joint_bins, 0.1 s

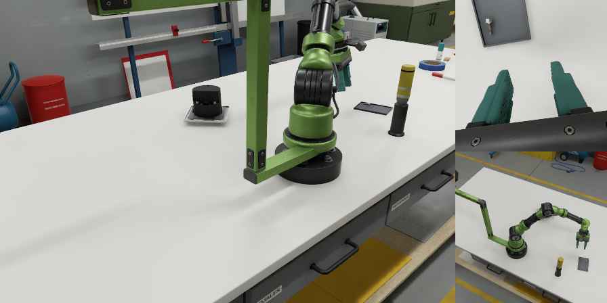R joints 55 40 -5 82 -33 70 -85, 211 -449 840, -23 -12 -97, -26 96 -6, 46. Camera -573 751 1269, 69 -58 -44, -65 -76 -2

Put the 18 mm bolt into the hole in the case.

131 137 116 116 141 134 113 126
